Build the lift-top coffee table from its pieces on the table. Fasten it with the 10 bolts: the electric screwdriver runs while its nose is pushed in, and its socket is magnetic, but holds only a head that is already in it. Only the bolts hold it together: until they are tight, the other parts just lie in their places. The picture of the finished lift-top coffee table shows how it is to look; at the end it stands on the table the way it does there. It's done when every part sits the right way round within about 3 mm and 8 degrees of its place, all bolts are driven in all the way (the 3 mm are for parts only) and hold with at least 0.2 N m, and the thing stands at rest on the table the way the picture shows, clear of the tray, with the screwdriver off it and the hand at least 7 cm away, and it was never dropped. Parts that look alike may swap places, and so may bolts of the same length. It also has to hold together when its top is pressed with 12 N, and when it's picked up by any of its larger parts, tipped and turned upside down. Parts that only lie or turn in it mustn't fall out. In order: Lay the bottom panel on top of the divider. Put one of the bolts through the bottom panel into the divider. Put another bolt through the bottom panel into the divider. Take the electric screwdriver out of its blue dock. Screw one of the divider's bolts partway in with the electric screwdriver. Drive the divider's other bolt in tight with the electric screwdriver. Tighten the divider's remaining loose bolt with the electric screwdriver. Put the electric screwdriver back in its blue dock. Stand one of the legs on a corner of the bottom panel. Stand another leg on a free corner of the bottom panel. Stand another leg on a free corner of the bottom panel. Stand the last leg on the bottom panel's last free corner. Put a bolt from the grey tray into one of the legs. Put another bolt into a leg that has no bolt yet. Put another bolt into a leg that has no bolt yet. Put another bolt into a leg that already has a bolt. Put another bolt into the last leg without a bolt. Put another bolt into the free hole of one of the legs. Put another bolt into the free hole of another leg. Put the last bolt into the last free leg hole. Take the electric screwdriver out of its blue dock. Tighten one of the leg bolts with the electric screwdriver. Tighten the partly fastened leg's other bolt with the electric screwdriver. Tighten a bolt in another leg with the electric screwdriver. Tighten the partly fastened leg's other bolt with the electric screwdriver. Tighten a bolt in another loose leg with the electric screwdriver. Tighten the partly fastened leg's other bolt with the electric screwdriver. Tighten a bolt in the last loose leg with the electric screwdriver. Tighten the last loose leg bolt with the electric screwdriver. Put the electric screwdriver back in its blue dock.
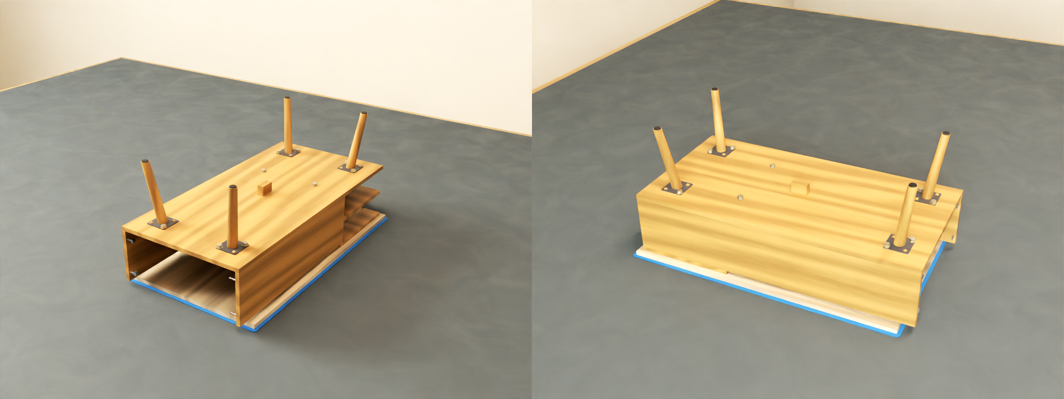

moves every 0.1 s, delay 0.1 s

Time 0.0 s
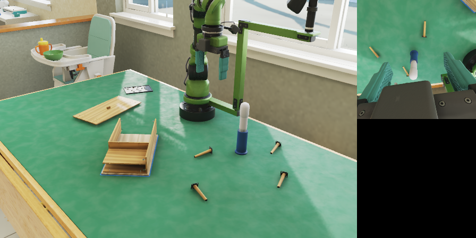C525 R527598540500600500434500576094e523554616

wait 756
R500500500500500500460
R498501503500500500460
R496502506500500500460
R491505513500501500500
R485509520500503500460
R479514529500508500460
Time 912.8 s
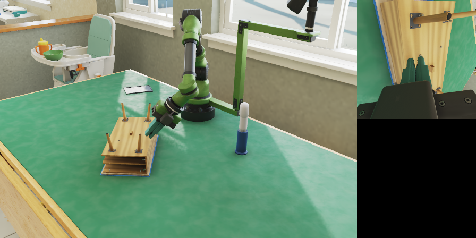C525 R473654540441581501422443475006e511563602

R503500490520465486500
R503499491518464486500
R502498492516463486500
R501498492515463487500
R501499492513462487500
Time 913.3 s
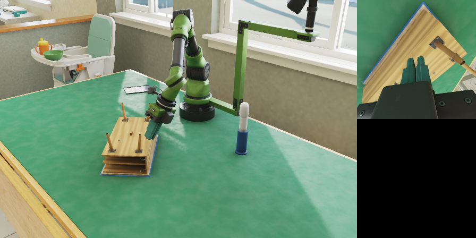C525 R474654535464593499449479416006e502564603

R501499492511461487500
R500498491508461487500
R499500490506464488500
R497503490503472491500
R495506491502481495500
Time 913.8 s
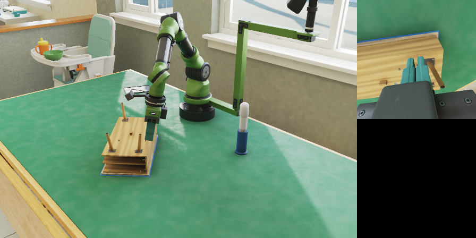C525 R474653530487599498512499401006e492569603

R493509494501491498500
R493510497
R494507499
R496503500
R498501500
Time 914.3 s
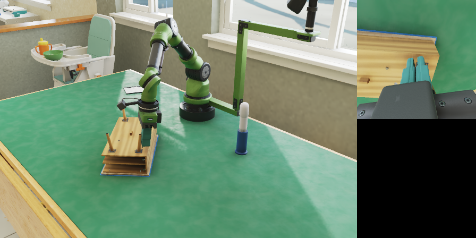C525 R471657528490599497524500403006e489572601

hold
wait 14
R500501500
R500502500
R501503499
R501503499
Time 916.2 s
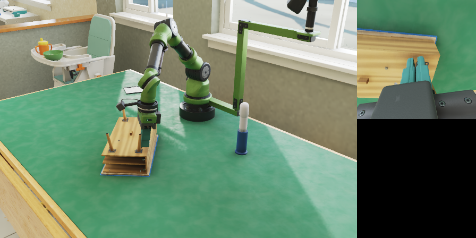C525 R471658528490599497523500403006e489572600

R500503499
R500503500
hold
hold
R500501500
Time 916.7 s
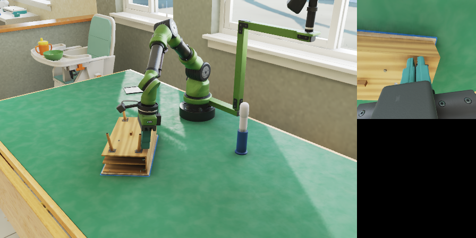C525 R471659527490599497523500403006e489573600

hold
hold
R501500501
R501501501
R500501500
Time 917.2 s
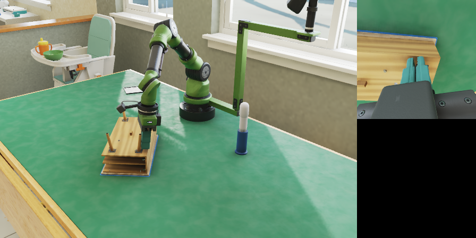C525 R471659527490599497523500403006e489573600

R500502500
R500503500
R500503500
R500502500
R500502500
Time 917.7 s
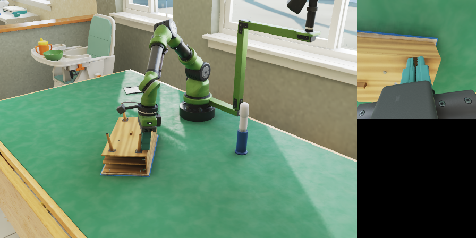C525 R471660527490599497523500403006e488573600

R500503500
hold
hold
hold
hold
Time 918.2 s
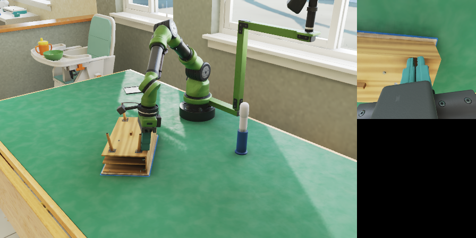C525 R471661527490599497523500403006e489573600

hold
R501502500500500499514
R501501500500500499505
hold
R500500501
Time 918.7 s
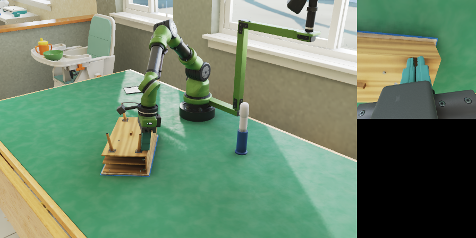C525 R471661527490599497523499403006e488573600

hold
hold
hold
R500500499
hold
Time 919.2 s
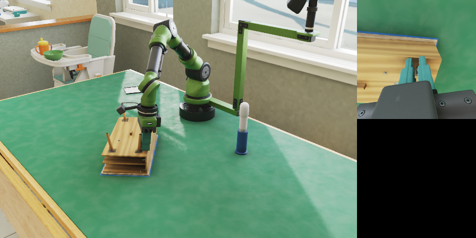C525 R471661528491600497523499403011e488573600

R500500500
hold
hold
hold
hold
hold
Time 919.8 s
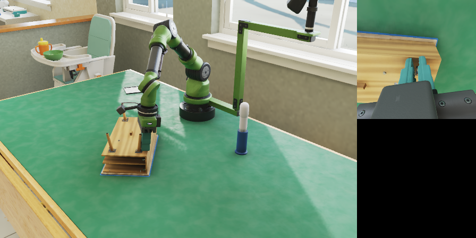C525 R471661527491600497523499403011e488573600

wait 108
R501500500
R503497501
R506493501
R510488503
R514481506500500499540
R519471512499503495540
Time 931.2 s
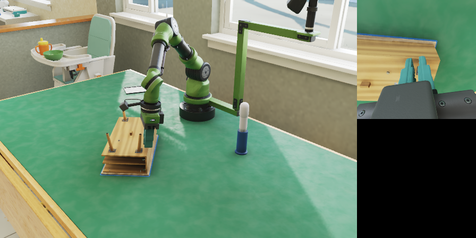C525 R475656529491600497523499403011e491570602

R523465518498505491540
R527464522497507487540
R530467524497509485540
R534474526498510484537
R538482528498509483500
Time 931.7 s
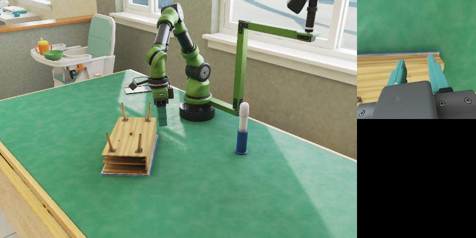C525 R490638541513599492509490401051e496558618

R540491529499509483500
R542497529499509483500
R544500528500509483500
R545500525500508482500
R546499521501508482500
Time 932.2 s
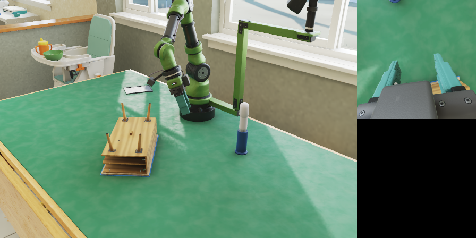C525 R513636555541590485489489401062e508551632

R548499518501508482500
R550501513502507483500
R549504507502507483500
R550509501502506485500
R547513496502505488500
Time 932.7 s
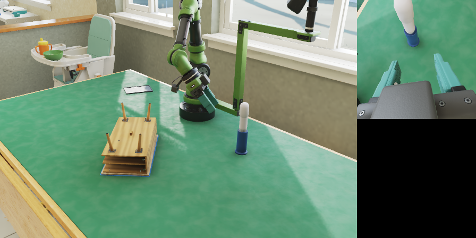C525 R539638561563575480473497404062e514550634

R539515495501503493500
R529514495500501497500
R519511495
R511507496
R504503498
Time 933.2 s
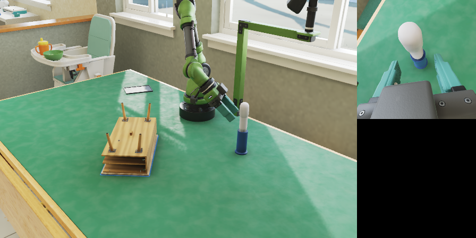C525 R553644558568571480471500404062e508552628

hold
hold
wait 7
R501501500
R502502500
R505503499
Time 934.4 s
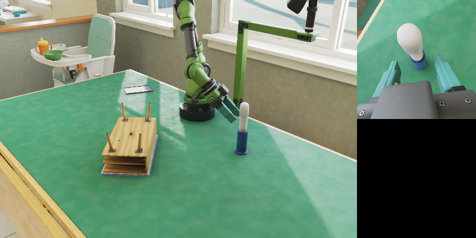C525 R554644558568571479471500404062e508552627

R508505498
R510507497
R512508497
R512508497
R511508497
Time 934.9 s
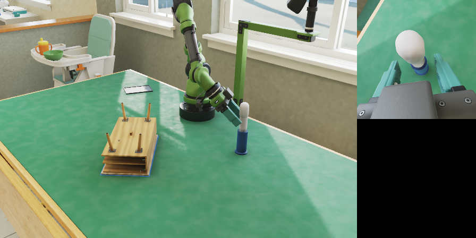C525 R560648557568571480471500404062e505554622

R510507497
R508505497
R505503497
hold
hold
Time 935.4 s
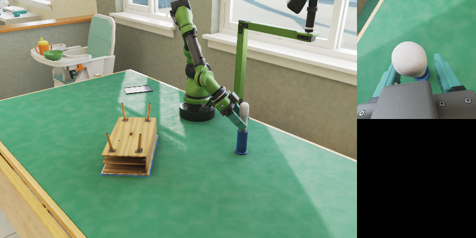C525 R563651555568571480471500404062e503556619

R500500500500500500460
R500500500500500500460
R500500500500500500460
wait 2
R500500500500500500460
R500500500500500500466
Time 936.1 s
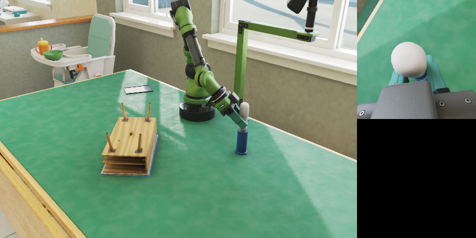C525 R563651555568571480471500404033e503556619

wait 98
R500499500
R500496500
R500491500
R500485500
R499481501
R500479500
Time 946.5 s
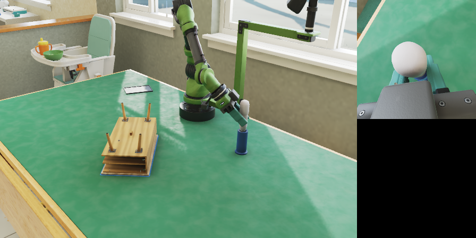C525 R563646555568571479471500404033e507553623

R501479500
R501479500
R500477500
R500471500
R499467500
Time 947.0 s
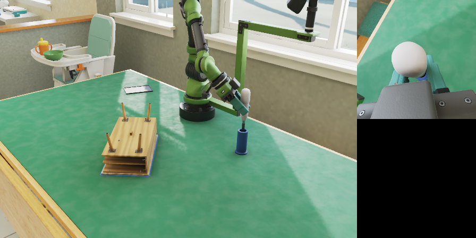C525 R563634556568571480471500404033e516550632

R497471502
R493477505500501500500
R482481511500504500500
R471484518500507500500
R463488521500510499500
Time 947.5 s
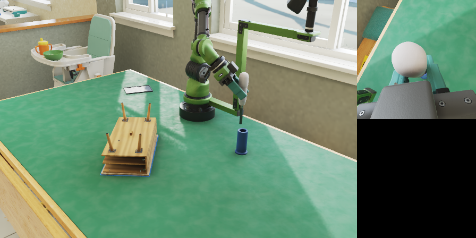C525 R557621559566571477467500406033e533549644

R458493521500511499500
R453496519500512500500
R450499516501513500500
R449500512501513500500
R449500510500513500500
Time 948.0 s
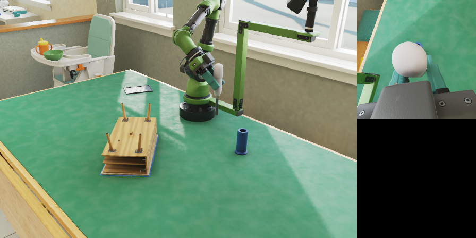C525 R533618569560571463447500415033e541551650

R449500507500513500500
R449500506501513500500e489497489
R448500506501513500500
R448500508500513501500
R449501510500513501500
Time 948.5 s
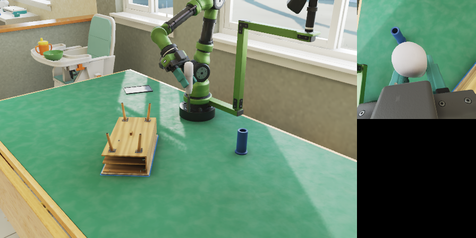C525 R506618573550571450428501430033e535550646

R449502512500513500500
R449504513500512500500
R452506513500511500500
R460508511500508500500
R471511509500504500500
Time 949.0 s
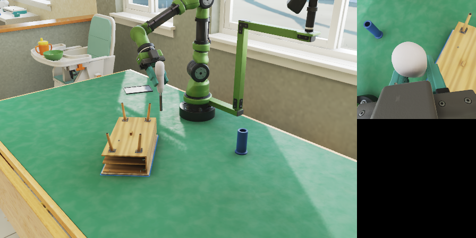C525 R480620579538571440415501447033e522549643

R483514505
R492515502
R497513501
R499511501
R500507500
